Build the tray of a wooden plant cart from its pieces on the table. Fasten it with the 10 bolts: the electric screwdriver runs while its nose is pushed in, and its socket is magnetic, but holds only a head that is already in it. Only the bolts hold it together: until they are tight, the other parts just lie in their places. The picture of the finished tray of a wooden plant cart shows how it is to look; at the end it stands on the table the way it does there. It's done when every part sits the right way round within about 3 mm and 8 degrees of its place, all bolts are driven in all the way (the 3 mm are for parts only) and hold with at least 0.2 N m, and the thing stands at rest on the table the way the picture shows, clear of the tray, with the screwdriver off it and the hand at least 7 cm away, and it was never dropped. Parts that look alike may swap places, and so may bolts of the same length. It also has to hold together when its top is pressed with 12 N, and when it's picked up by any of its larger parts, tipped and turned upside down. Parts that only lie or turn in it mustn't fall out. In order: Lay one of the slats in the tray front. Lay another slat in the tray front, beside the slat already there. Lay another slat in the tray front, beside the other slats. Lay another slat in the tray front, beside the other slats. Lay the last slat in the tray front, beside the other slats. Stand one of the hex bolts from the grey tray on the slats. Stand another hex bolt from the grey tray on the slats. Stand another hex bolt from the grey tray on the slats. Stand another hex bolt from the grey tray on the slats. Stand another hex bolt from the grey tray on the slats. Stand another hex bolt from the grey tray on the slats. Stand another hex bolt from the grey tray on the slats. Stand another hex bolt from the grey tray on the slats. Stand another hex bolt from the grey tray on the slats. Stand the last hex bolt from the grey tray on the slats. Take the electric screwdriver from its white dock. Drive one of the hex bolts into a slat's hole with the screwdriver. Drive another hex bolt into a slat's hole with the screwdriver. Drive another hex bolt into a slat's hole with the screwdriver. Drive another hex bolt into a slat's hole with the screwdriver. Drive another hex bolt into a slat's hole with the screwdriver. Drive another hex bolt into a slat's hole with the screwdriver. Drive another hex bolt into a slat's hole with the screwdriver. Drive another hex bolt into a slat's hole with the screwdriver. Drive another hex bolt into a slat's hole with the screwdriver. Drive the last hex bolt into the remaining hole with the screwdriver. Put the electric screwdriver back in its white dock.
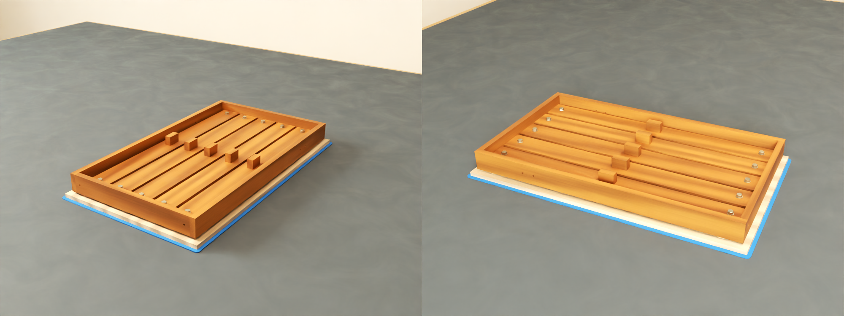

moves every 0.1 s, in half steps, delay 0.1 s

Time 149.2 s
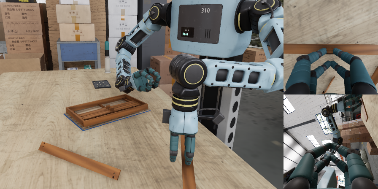C519 R513559465555466424536592485000t519496631i519507631m481506631r481496631e479546576 L523585379500600500484500401012t519512630i519484631m481495630r481505630e597535400

L426414589500534500500
L423414591500534500500e425454499
L420410594502536499500e421428495
L417406594502538499500e417410496
L420404594502536499500e415408506
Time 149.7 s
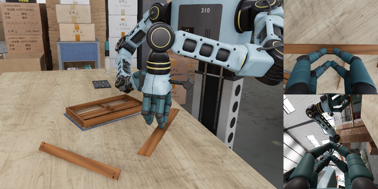C519 R513559465555466424536592485000t519496631i519507631m481506631r481496631e479546576 L510570394500600499464499407012t519512630i519484631m481495630r481505630e584529400

L422404593501536502500e417406514
L425410590501532502500e418410524
L426418589501530502500e418414534
L426434586501524502500
L425450581501518502500
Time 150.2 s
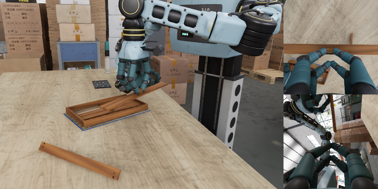C519 R513559465555466424536592485000t519496631i519507631m481506631r481496631e479546576 L493551414501600500441500419012t519512630i519484631m481495630r481505630e568511403

L428470576
L436484569
L451494556
L466496540
L481498524t500487495
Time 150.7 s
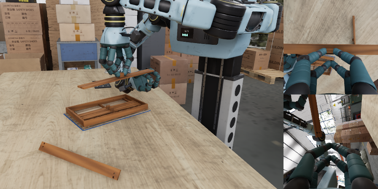C519 R512559465555466424536592485000t519496631i519507631m481506631r481496631e479546576 L479545429501600500435501424012t519512630i519484631m481495630r481505630e554504415

hold
hold
hold
hold
hold
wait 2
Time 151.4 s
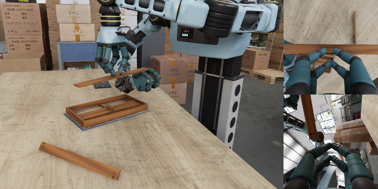C519 R512559465555466424536592485000t519496631i519507631m481506631r481496631e479546576 L477545432500600500435500424012t519512631i519484631m481495630r481505630e551504418

hold
hold
hold
hold
hold
hold
hold
hold
hold
hold
hold
hold
hold
hold
hold
hold
hold
hold
hold
hold
hold
hold
Li500523489
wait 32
L510498494
L520498483
L541498464
L560500444
L577504427500498500500
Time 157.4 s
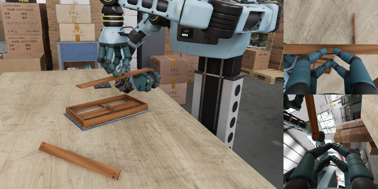C519 R512559465555466424536592485000t519496631i519507631m481506631r481496631e479546576 L480545429500600500435500424012t519512631i519484630m481495630r481505630e553504415

L588512415500492500500
L587532414499478498500
L582554415500462497500
L576582420500444497500
L572604421502430499500
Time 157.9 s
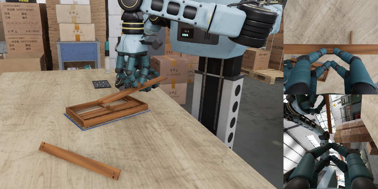C519 R513559465555466424536592485000t519496631i519507631m481506631r481496631e479546576 L495550413500600500445500417012t519512631i519484630m481495630r481505630e568508402

L570616425500422500500
L567618431500422500500
L562610440499426498500
L556598448499432498500
L544576459500446500500
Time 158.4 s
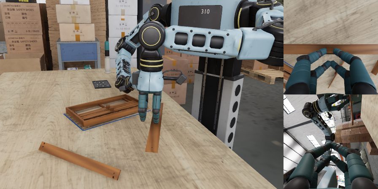C519 R513559465555466424536592485000t519496631i519507631m481506631r481496631e479546576 L507572399500600500492500400012t519512631i519484630m481495630r481505630e583518397

L532556472500460500500
L521532484
L512516492
hold
hold
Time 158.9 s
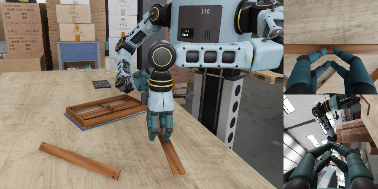C519 R513559465555466424536592485000t519496631i519507631m481506631r481496631e479546576 L512581394501600500513500401012t519512631i519484630m481495630r481505630e589522396

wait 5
B500500498
B499501492
B498502483
B497503473
B497503464
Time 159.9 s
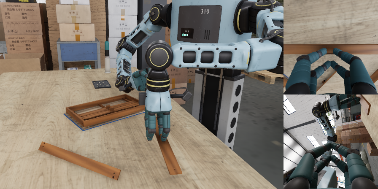C519 R512559466553466423535592484000t519496631i519507631m481506631r481496631e481546578 L510581395501600500511500401012t519512631i519484630m481495630r481505630e587522396

B496504455
B495505446
B494506438
B494507432
B494507427
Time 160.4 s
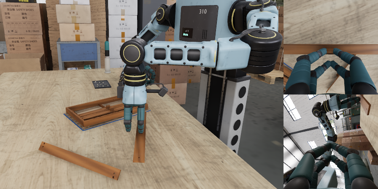C519 R508559478539466415532592478000t519496631i519507631m481506631r481496631e497546594 L493581408501600500494500400012t519512631i519484630m481495630r481505630e569522396

B493508422
B492508419
B492509416
B493508415
B493508415
